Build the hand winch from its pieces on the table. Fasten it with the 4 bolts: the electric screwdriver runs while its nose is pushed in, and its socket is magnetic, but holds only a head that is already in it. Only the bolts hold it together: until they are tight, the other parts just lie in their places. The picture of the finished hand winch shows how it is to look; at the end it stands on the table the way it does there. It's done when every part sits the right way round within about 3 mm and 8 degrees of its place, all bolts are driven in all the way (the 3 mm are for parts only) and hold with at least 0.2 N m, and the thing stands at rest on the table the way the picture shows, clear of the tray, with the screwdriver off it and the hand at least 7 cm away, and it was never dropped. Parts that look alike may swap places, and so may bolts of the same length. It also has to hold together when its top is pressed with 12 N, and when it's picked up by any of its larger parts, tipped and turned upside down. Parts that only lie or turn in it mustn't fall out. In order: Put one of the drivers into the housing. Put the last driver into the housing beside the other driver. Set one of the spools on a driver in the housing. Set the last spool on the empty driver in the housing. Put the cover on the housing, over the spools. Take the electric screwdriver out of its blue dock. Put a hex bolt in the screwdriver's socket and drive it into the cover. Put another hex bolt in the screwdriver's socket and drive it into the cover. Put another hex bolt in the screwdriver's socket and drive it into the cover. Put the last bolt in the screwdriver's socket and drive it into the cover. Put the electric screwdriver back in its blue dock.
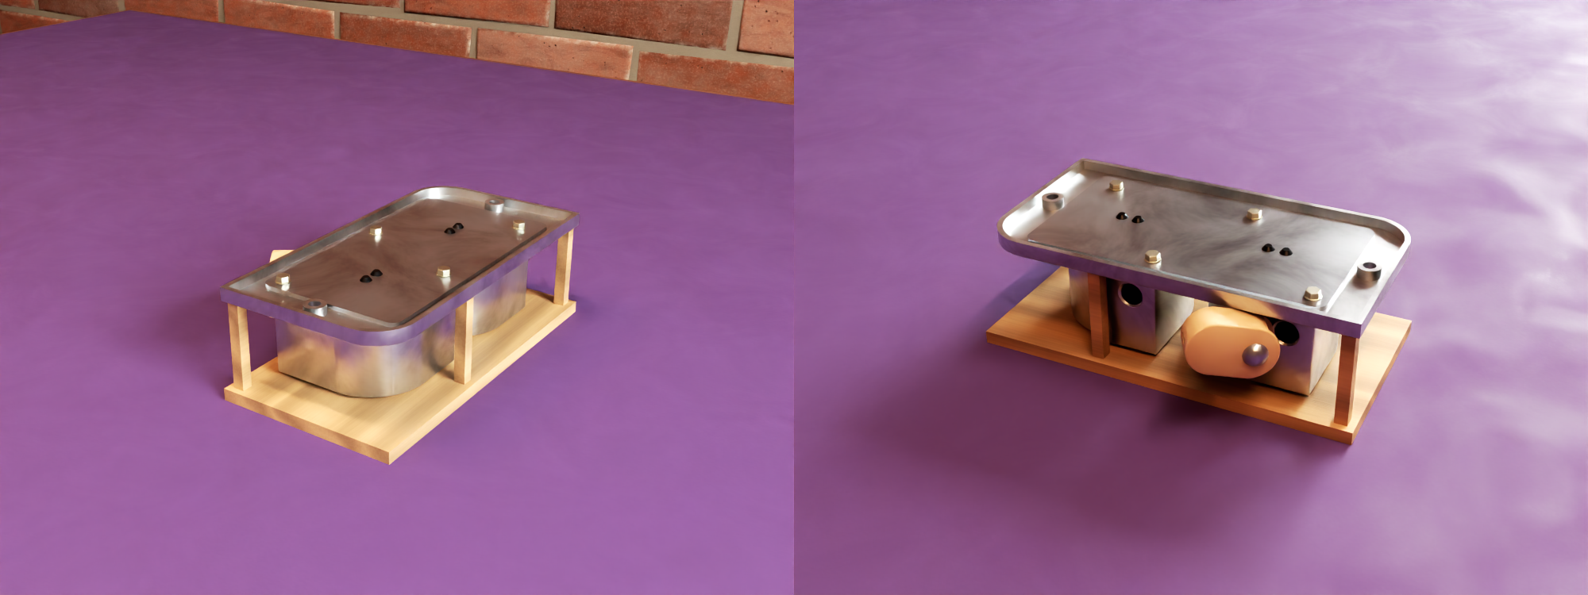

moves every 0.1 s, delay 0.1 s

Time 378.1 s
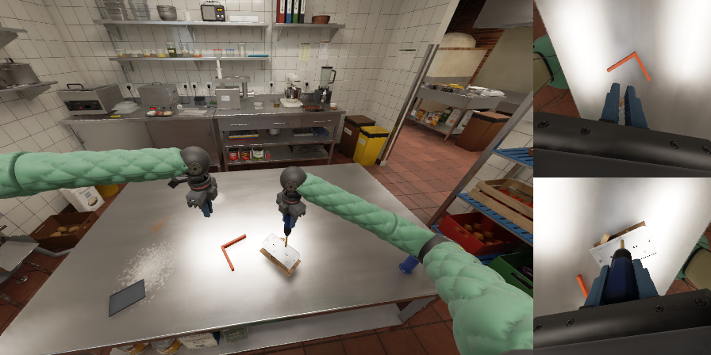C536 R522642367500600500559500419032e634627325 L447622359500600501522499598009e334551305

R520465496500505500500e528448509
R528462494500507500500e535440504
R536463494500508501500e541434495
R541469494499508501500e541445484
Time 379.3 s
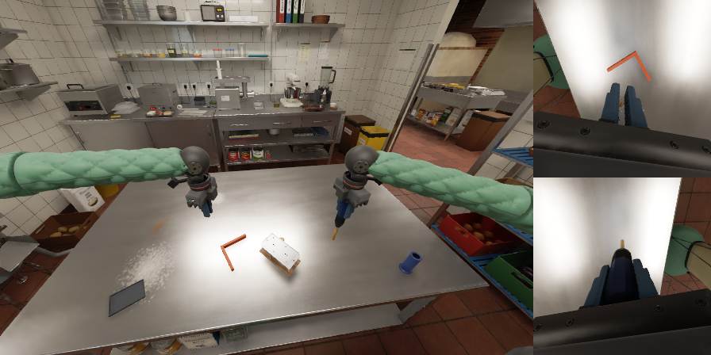C536 R568621361500600500533500405032e679578296 L447622359500600501522499598009e334551305

R550498491500508499500
R550497491500508499500
R551497492500508500500
R551497493500508500500
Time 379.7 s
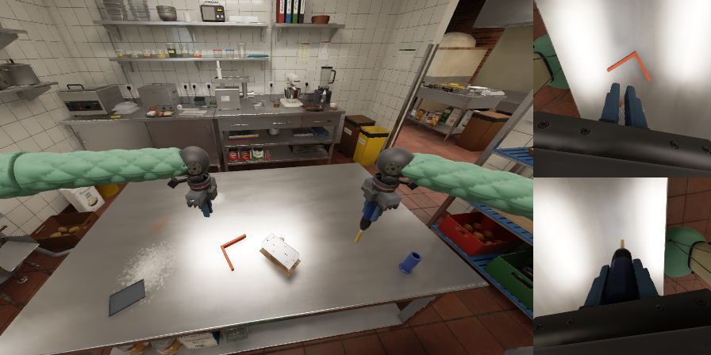C536 R593621357500600500519500402032e689566274 L447622360500600501522499598009e333551305

R551498492500509499500
R551498492500509499500
R551497492500508500500
R550497492500508500500
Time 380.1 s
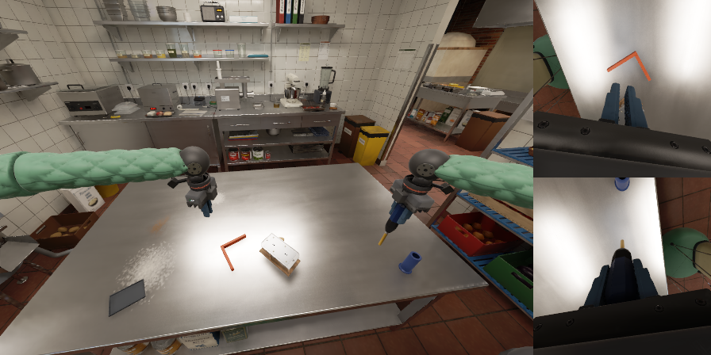C536 R613621355500600500507500400032e693553255 L446622360500600501522499598009e333552305

R548497492500508499500
R545498492500507499500
R541499493500506500500
R532500494501505500500
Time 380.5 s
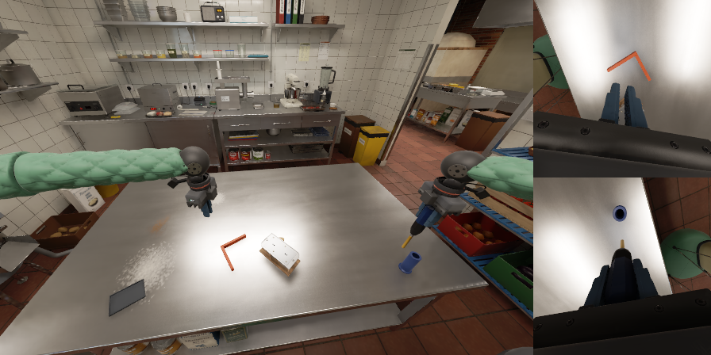C536 R637621352501600499494499400032e693542241 L446622360500600501522499598009e333552306

R523500495500504499500
R516501496500503499500
R510501497500502500500
R505499498
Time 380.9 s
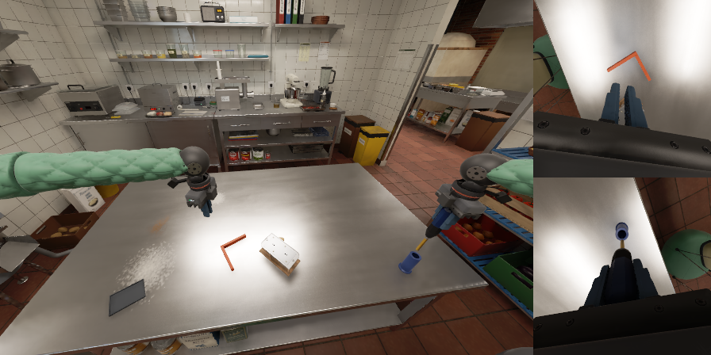C536 R648623350501600500488500401032e692537235 L446622360500600501522499598009e333552306

R501498499
R500498499
R499498498
hold
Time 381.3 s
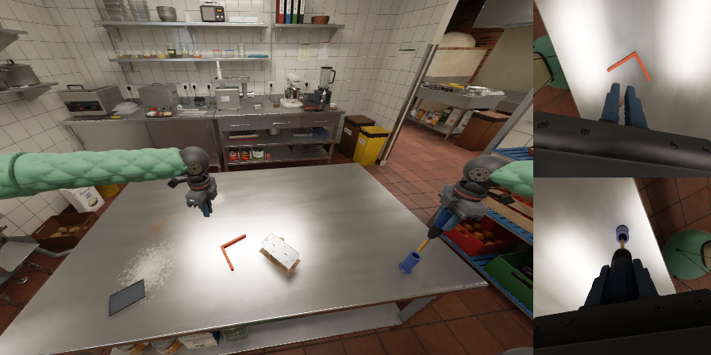C536 R650623350500600500487500401032e692537234 L446622360500600501522499598009e333552306

hold
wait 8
R499499499
R499501499
R499506499
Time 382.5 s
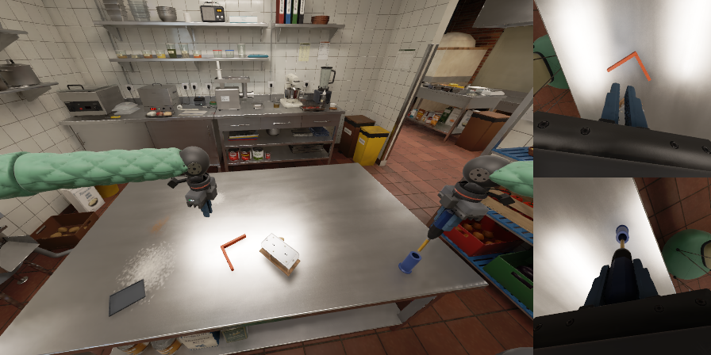C536 R650624350500600500487500401032e692537235 L446622360500600501522499598009e333552306

R499511499e502510509
R499517499
R498521499
R498523498
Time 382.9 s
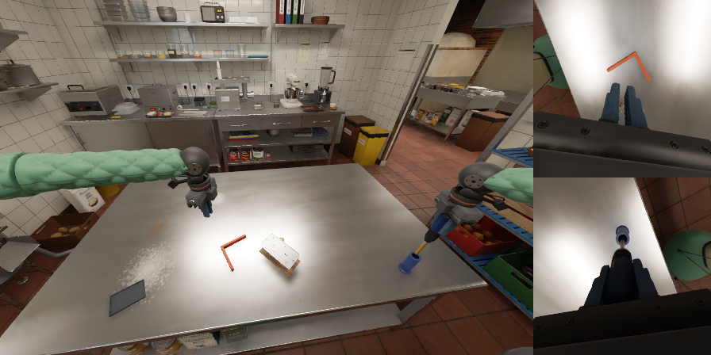C536 R650630350500600500487500401032e693539236 L446623360500600501522499598009e333552306

R498523498
R499521499
R499520499
R499517498
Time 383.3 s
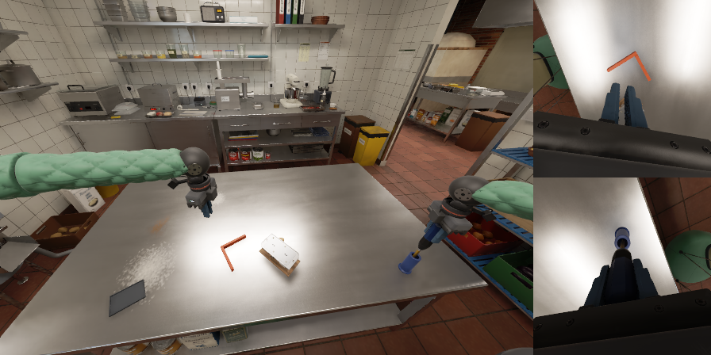C536 R649642350500600500488500401032e693541239 L446623360500600501522499598009e333552306

R499514499
R499510499
R499506498
R500502498
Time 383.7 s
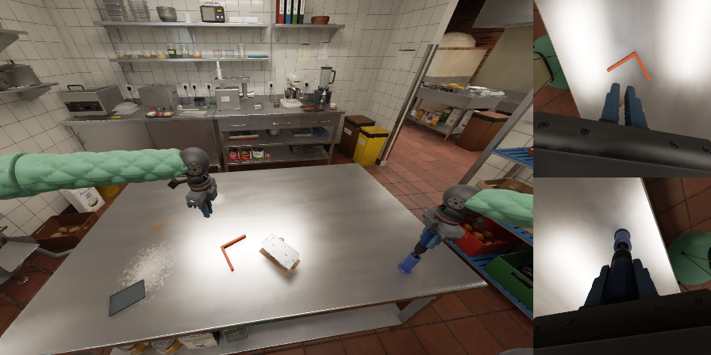C536 R649649350500600500487500401032e693543242 L446623360500600501522499598009e333552306

R500500499
R499499499
R499499499
hold
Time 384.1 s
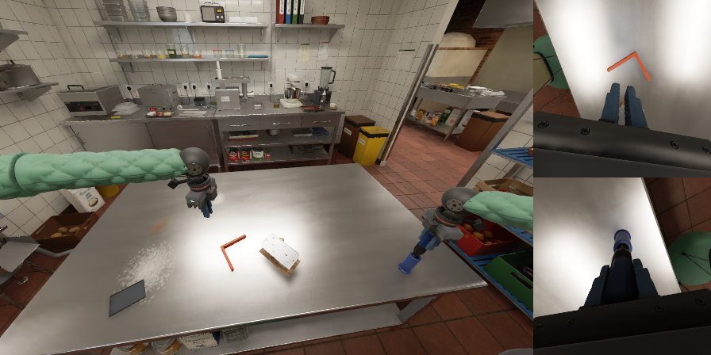C536 R650651350500600500487500401032e693544243 L446623360500600501522499598009e333552306

hold
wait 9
R500498498
R500500497
R500500497
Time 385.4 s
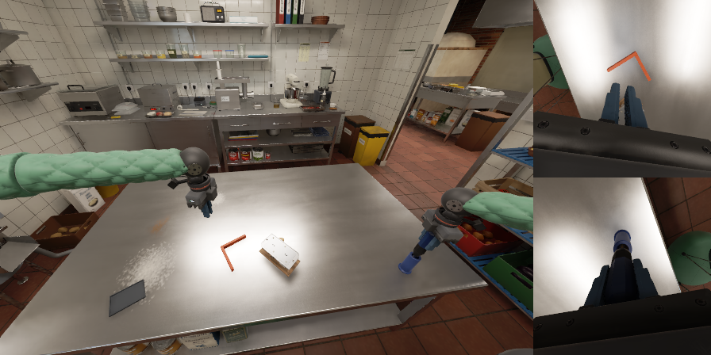C536 R650652350500600500487500401032e693544243 L446623360500600501522499598009e333552306

R499500498
R499501499
R499503499
R499503499
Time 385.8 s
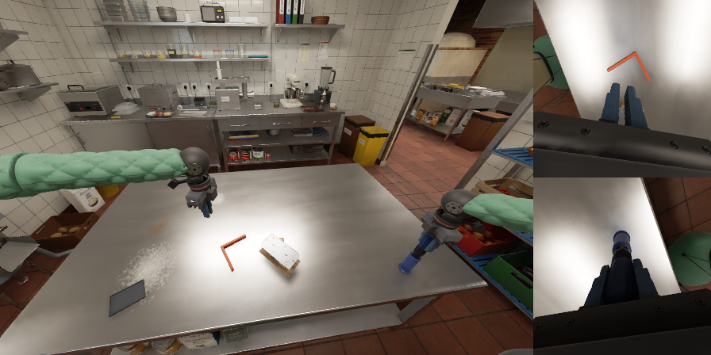C536 R650653349500600500487500401032e693544243 L446623360500600501522499598009e333552306

R499502499
R499502499
R499502499
R499502499
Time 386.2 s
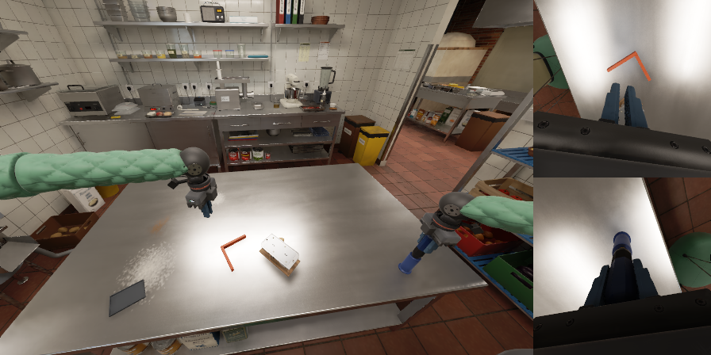C536 R650656349501600500488500401032e693544244 L446623360500600501522499598009e333552306

R499497499500500500500
hold
hold
hold
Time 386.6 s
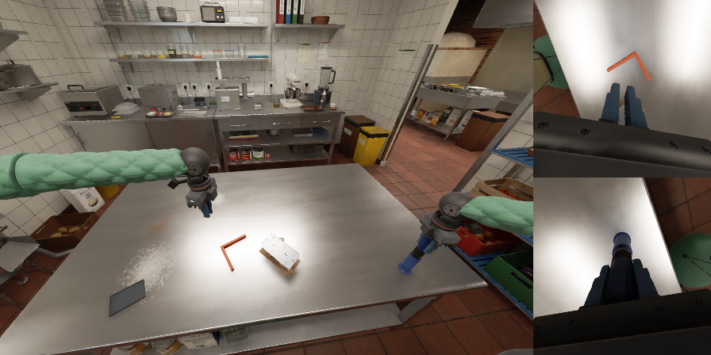C536 R650656349501600500488500401032e693545244 L446623360500600501522499598009e333552306

hold
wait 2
R499498499500500501523
R498498499
R498498499
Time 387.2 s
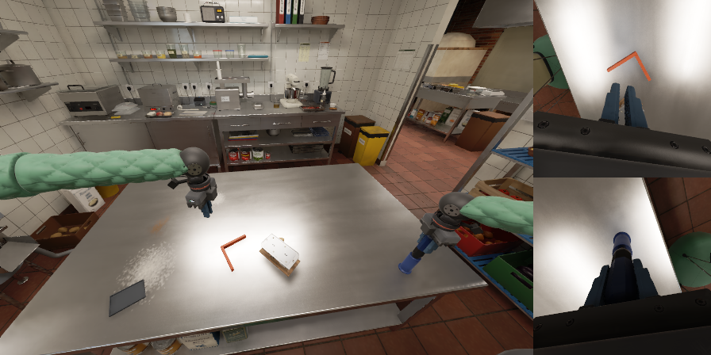C536 R650656349501600499487500401032e693545244 L446623360500600501522499598009e333552306

hold
hold
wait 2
R499494499
R499488499
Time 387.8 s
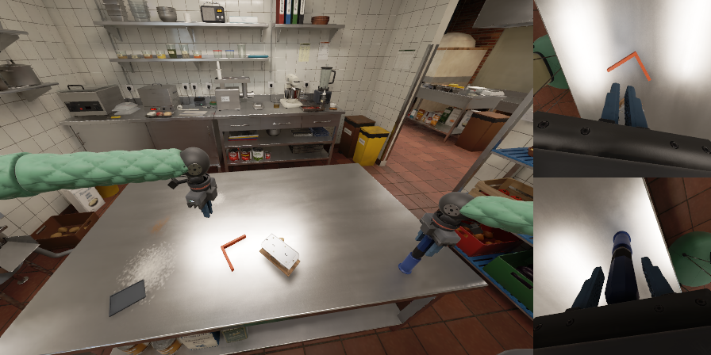C536 R650656349500600499488500401055e693545244 L446623360500600501522499598009e333552306

R499478499
R499467499
R499462498
R499460498
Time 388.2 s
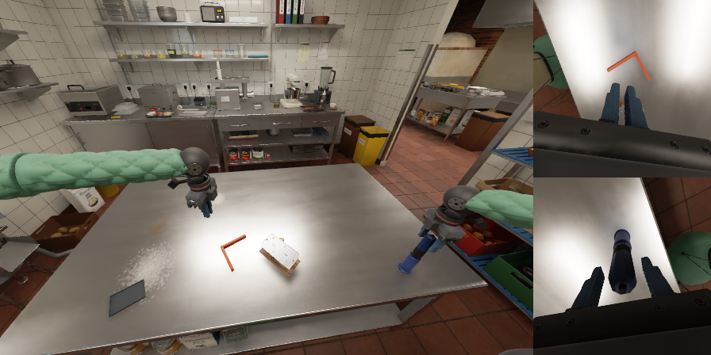C536 R650649349500600500488500401055e693542241 L446623360500600501522499598009e333552306

R499461498
R500461499
R499469499
R499480499
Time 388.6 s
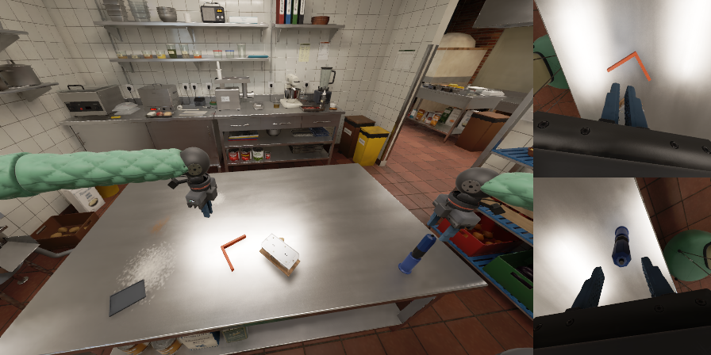C536 R650631349500600500487500401055e693538236 L446623360500600501522499598009e333552306

R499489499
hold
hold
hold
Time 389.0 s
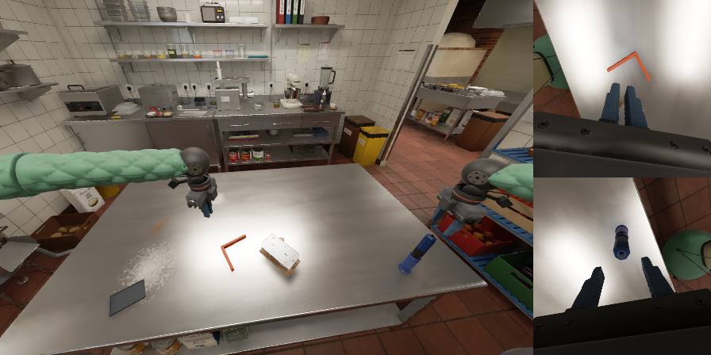C536 R650626350500600499487500401055e692537235 L446623360500600501522499598009e333552306

hold
hold
hold
hold
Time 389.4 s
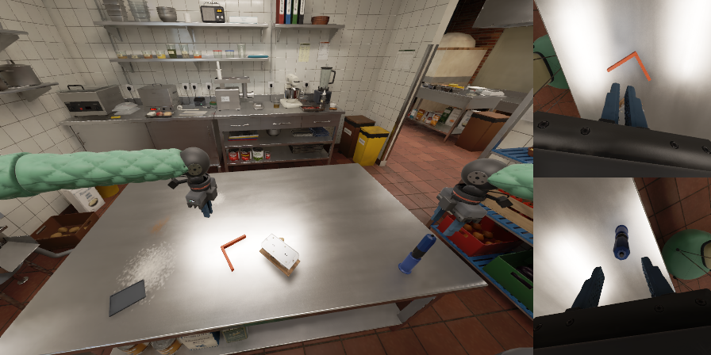C536 R650626349500600499487499401055e692537235 L446623360500600501522499598009e333552306

hold
hold
hold
hold
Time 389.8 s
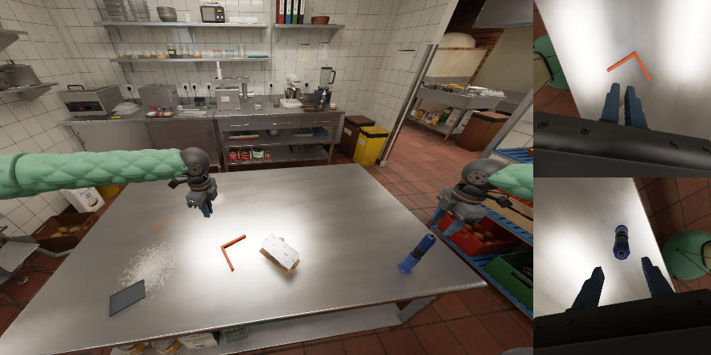C536 R650626349500600499487499401055e692537235 L446623360500600501522499598009e333552306

done
